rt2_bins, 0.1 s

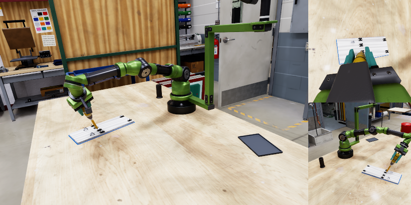R 547 40 143, -14 -66 -74, -90 -22 37, 34. Camera 621 1013 473, -38 -86 -33, -90 43 -8

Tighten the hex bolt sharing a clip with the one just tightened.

0 123 125 130 133 123 126 255
